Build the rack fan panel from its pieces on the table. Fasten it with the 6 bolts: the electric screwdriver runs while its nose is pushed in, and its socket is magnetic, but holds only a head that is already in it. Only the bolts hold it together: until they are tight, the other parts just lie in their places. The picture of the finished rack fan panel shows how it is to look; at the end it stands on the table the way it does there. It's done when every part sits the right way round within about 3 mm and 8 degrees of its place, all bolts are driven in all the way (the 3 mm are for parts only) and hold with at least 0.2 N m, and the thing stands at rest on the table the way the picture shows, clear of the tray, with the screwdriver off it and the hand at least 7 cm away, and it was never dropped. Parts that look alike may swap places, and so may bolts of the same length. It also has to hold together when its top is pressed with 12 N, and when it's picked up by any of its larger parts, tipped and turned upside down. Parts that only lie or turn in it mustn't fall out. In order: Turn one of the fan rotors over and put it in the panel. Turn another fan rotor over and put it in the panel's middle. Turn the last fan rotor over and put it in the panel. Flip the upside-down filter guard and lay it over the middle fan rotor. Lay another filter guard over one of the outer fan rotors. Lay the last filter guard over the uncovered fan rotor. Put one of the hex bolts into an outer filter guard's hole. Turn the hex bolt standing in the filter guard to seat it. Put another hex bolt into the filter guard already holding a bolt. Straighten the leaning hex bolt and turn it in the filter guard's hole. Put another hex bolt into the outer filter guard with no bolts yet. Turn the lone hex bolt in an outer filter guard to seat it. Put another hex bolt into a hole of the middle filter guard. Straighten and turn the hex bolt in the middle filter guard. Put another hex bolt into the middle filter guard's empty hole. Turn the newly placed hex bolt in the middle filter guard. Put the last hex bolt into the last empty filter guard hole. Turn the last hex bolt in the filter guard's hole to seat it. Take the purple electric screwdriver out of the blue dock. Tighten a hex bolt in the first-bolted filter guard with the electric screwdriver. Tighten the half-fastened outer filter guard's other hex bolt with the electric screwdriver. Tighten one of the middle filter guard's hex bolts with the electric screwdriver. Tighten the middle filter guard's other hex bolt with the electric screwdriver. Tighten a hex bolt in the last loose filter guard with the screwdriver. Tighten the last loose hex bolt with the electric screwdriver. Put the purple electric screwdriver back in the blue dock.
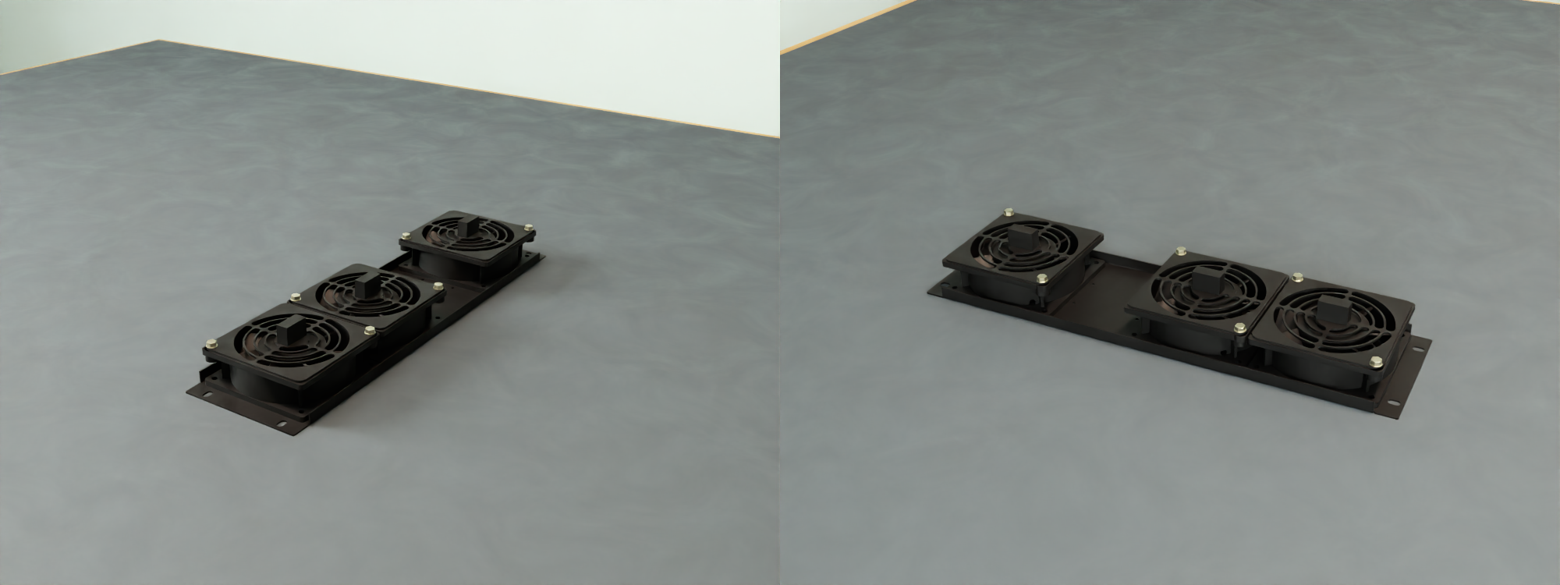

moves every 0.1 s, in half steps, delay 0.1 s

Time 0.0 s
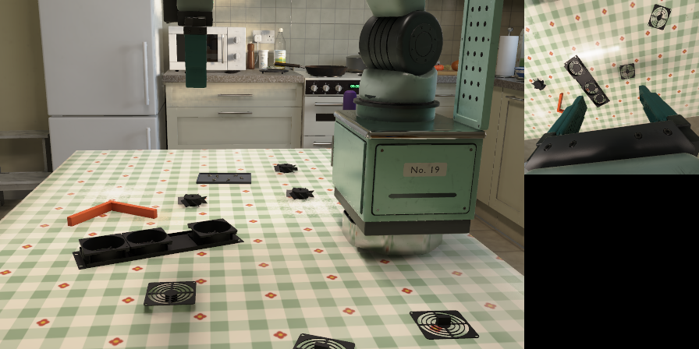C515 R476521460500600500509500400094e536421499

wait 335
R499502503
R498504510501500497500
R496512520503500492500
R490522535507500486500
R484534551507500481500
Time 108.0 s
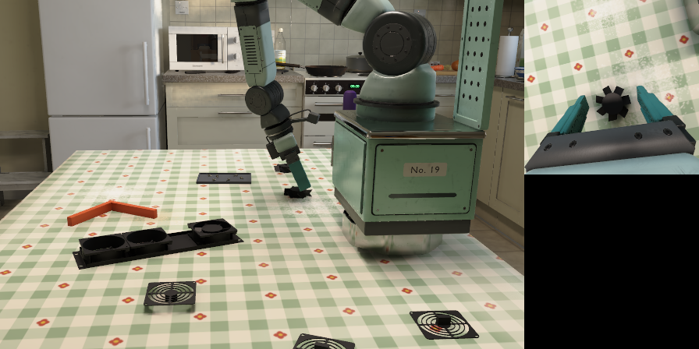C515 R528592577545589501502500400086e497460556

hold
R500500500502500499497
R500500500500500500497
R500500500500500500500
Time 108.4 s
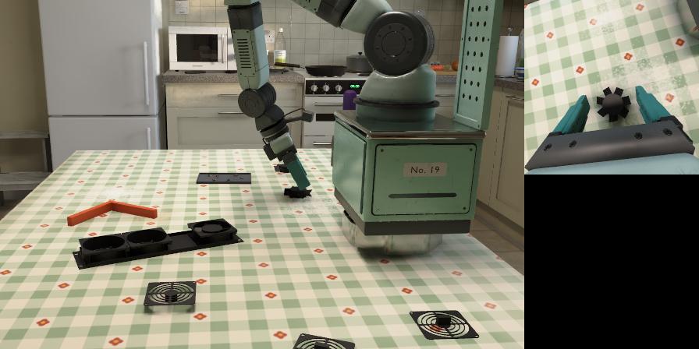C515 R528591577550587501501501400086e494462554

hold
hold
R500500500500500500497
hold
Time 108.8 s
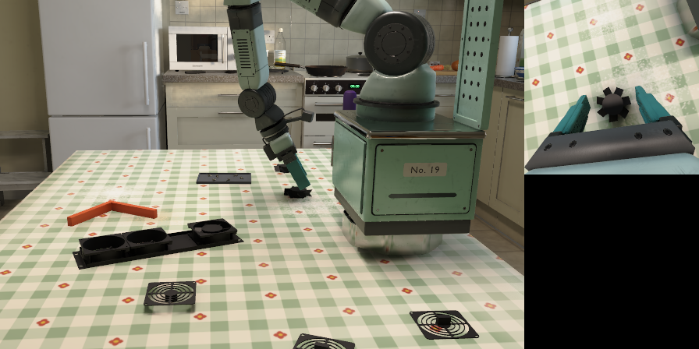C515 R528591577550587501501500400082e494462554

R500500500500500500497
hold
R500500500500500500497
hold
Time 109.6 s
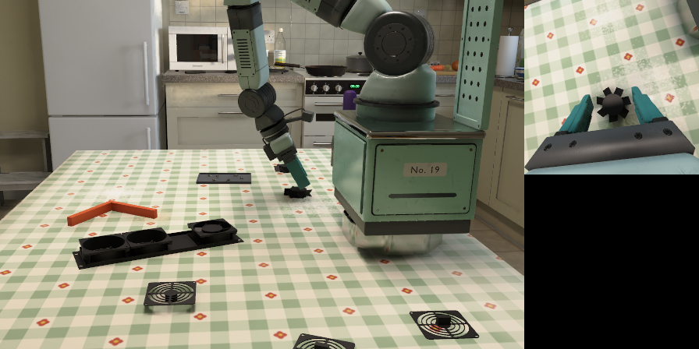C515 R528591577550587501501500400070e494462554

R500500500500500500497
hold
R500500500500500500497
hold
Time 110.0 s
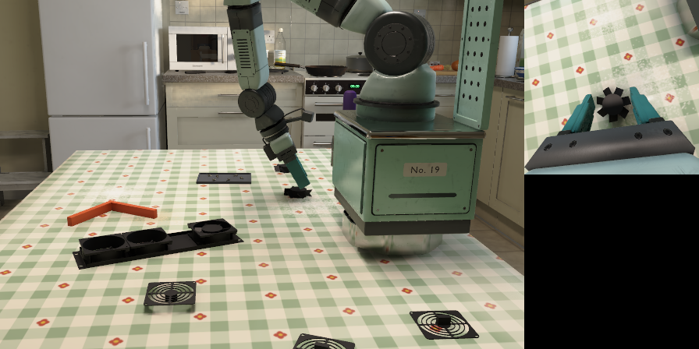C515 R528591577550587501501500400061e494462554

R500500500500500500497
hold
R500500500500500500497
hold
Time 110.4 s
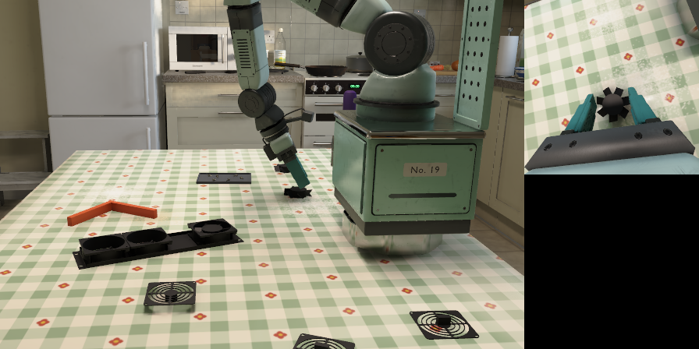C515 R528591577550587501501500400058e494462554

R500500500500500500497
hold
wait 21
R500500500500500500495
R498504501
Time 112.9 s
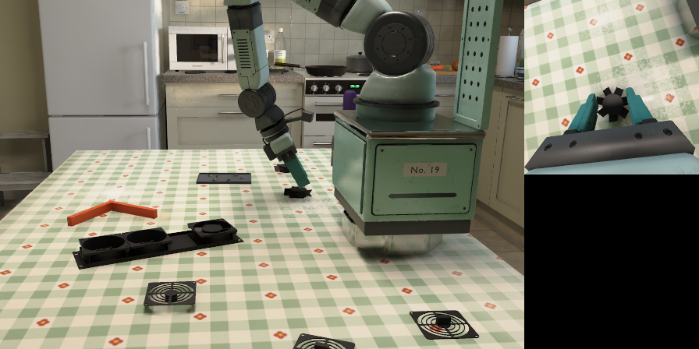C515 R528591577550587501501500400052e494462554

R498506501
R499512503
R499516503
R500514500500498500500
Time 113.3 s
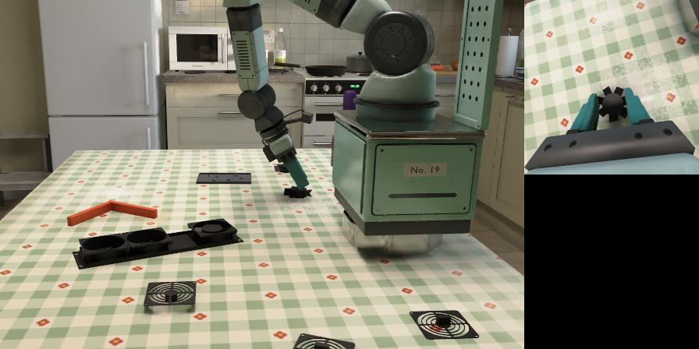C515 R528593577550587501501500400047e494463554

R499510498500498500495
hold
R500502500500500500495
hold
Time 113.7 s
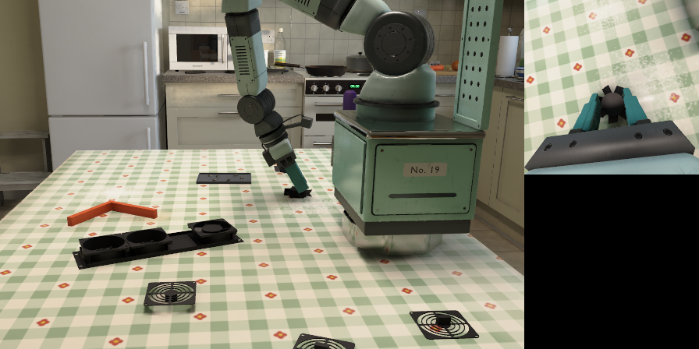C515 R528595577550587501502500400040e493465555

hold
hold
R500500500500500500495
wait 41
R500498500
R500492500
R495486494498498501500
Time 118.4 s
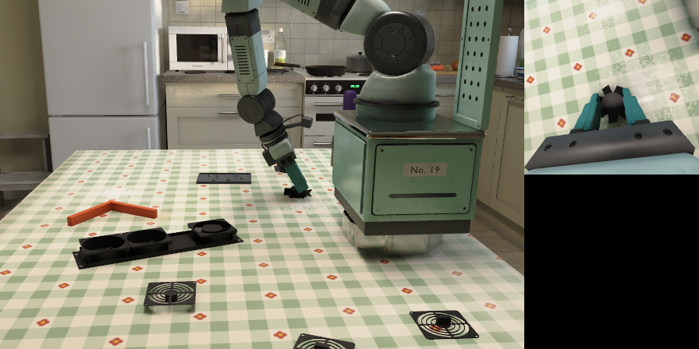C515 R528595577550587501502500400040e493465555

R486480484498492501500
R473478471499484503500
R459476455498476505500
R449478442498470505500
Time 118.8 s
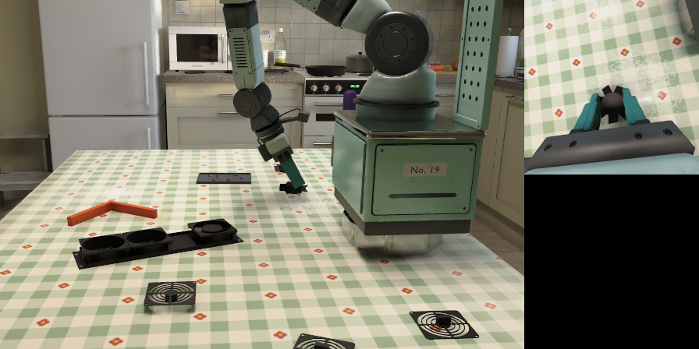C515 R524591573548588505510500401040e493461550

R436480433497466503500
R430482429497466503500
R425482429497468503500
R424484427499468503500
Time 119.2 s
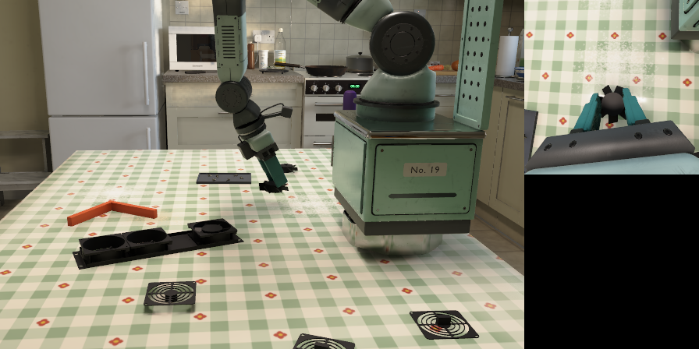C515 R510586558543589514534499406040e491455533

R425484429501470502500
R428486430500472500500
R428486430500474500500
R430488431500476500500
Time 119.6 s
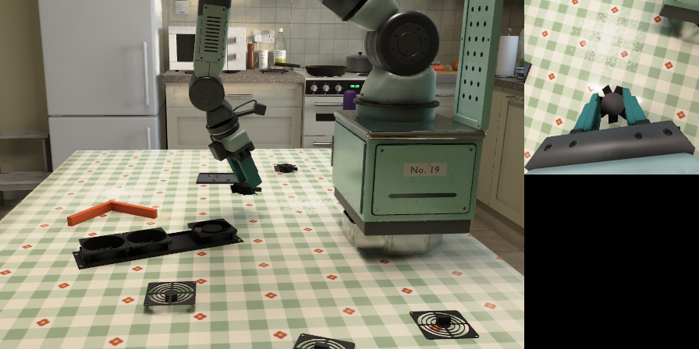C515 R492583541538589524556499417040e492452514

R426492426500476500500
R428496425500476500500
R430498425502476499500
R428502421502478499500
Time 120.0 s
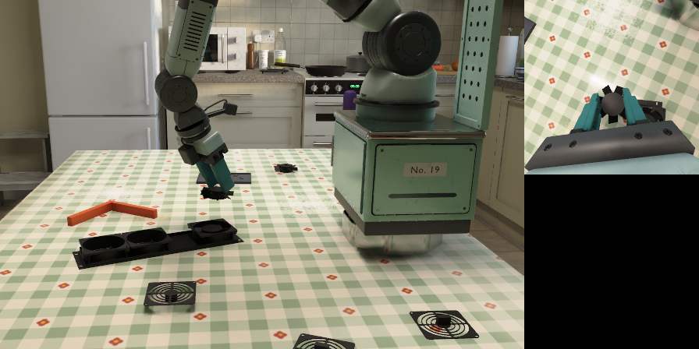C515 R479581527534589530568499427040e492454506

R430504420501478497500
R430506420501478497500
R432510419504480498500
R435514422504480498500
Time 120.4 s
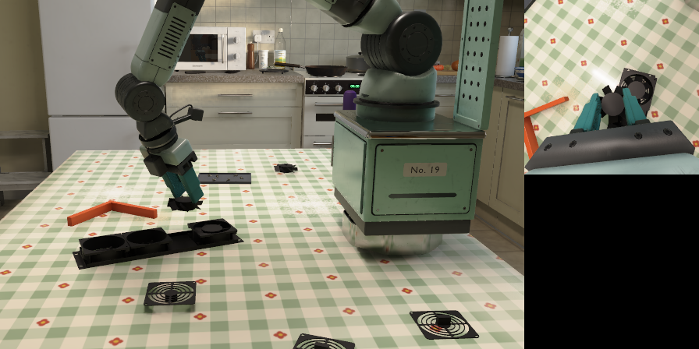C515 R464582510530588536579498438040e490460496

R442518428501482497500
R451520441501486497500
R464522455502490499500
R475520470500492500500
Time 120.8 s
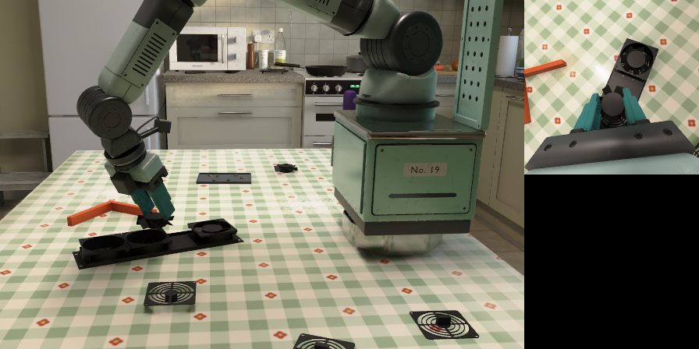C515 R452586496527587541585498448040e487471487

R488514484
R495510494500498500500
hold
hold
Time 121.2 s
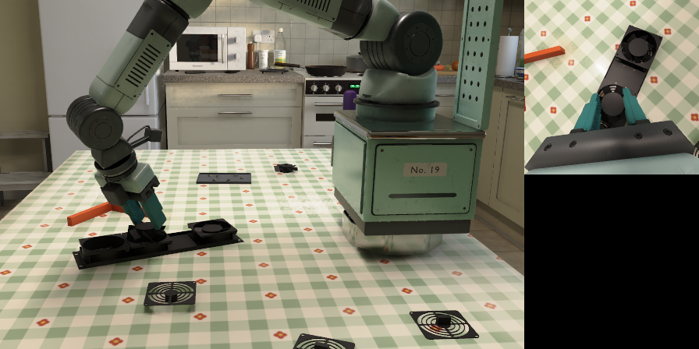C515 R450589493526587542587498451040e486476485

hold
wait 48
R499500503
R499502503
R499504503
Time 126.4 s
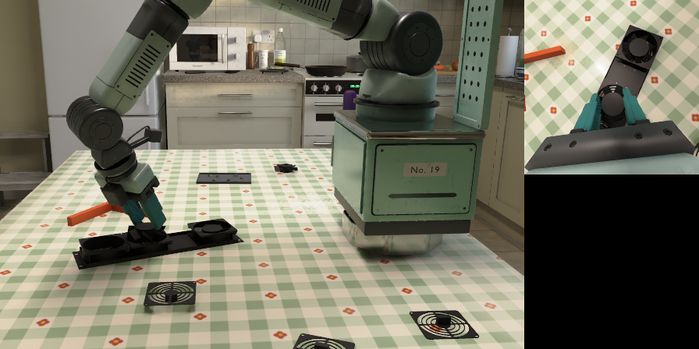C515 R450589493526587542587498450040e486476485

R500508500
R500512500502500504500
R500516500503500505500
R500516500503500505500
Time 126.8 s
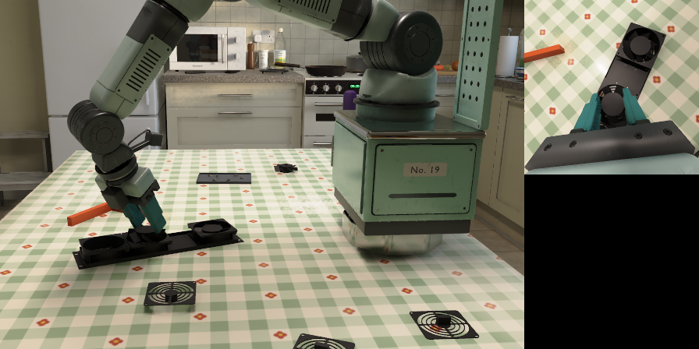C515 R450591493525587543587500450040e486478484

R500516500503500505500
R500510500
R500506500
hold
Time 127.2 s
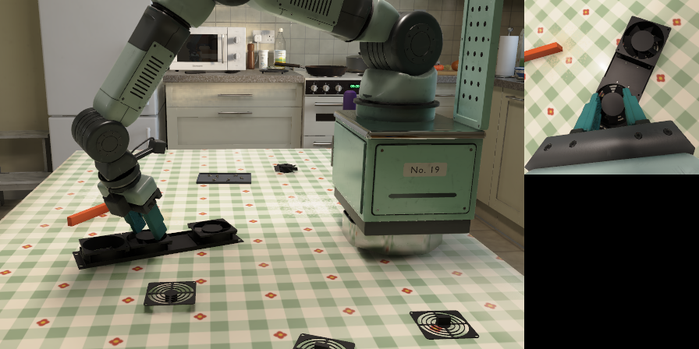C515 R450593493522587544587503450040e486479483

R500504500
R502502499
hold
hold
R502502499
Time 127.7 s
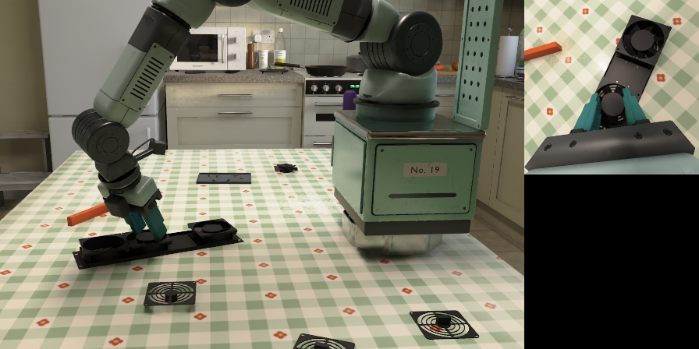C515 R450594493522587544587503450040e486479483

R501502502497500493500
R497502503492500484500
R495500504491500486500
hold
R500500500505500506500
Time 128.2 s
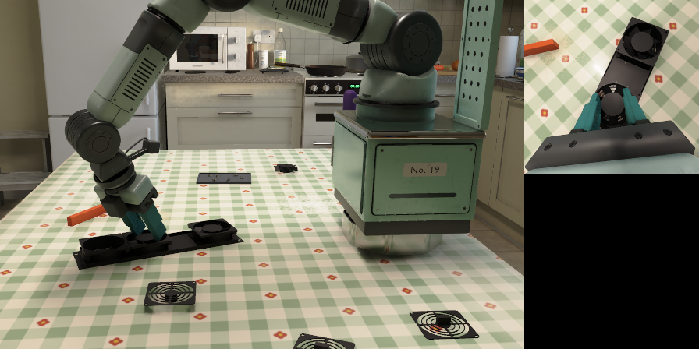C515 R450594494529587540587493451040e483482487

R504500498511500515500
R503498497509500514500
hold
R500500500495500494500
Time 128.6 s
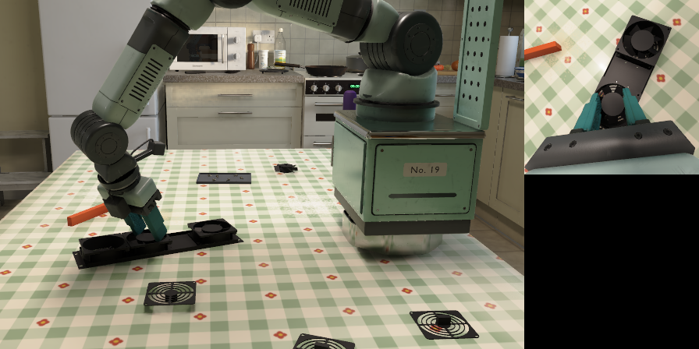C515 R450594493523587544587503450040e486480482

R497500503491500485500
R497500503491500486500
hold
R500500500505500506500
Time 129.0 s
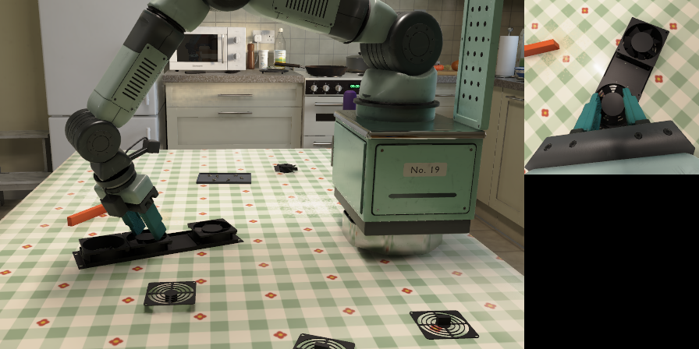C515 R450594494529587540587494451040e483482487

R503500497509500515500
R503500497509500514500
hold
R500500500497500493500
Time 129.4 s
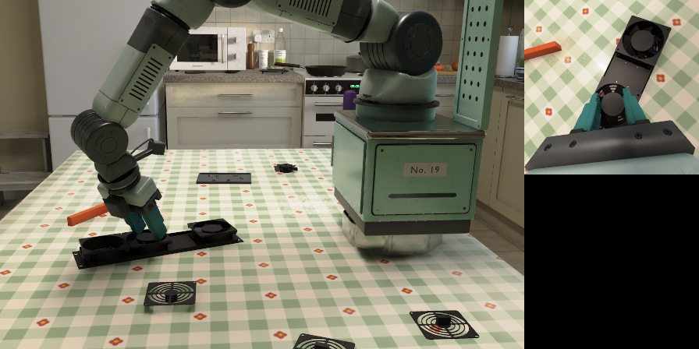C515 R450594493523587544587502451040e486480483

R496500502491500485500
R497500503491500486500
R497500503
R500500500502500504500
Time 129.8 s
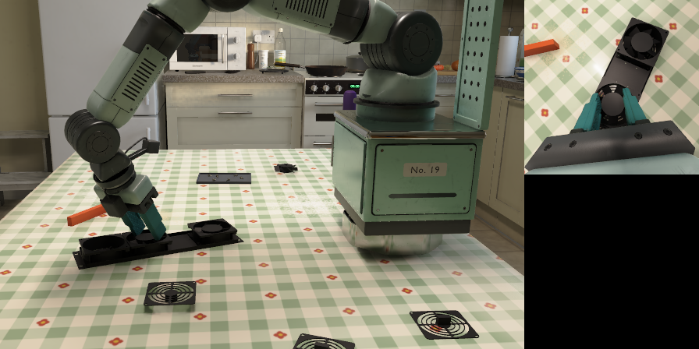C515 R450594493529587541587494451040e483482486

R502502499503500507500
R502502499505500506500
hold
hold
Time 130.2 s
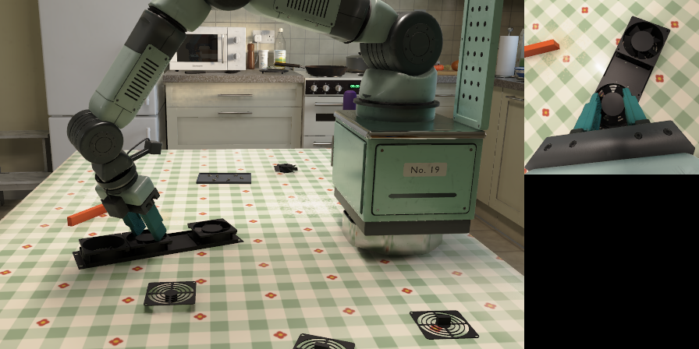C515 R450594493526587543587498451040e484481484

hold
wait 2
Re496498511
hold
R500500500500500500515
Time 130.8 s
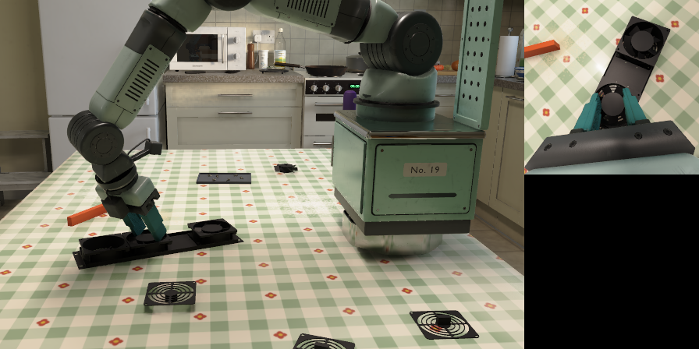C515 R450594493526587542587498450040e484481486

R500502500500500500504
hold
R500500500500500500495
hold
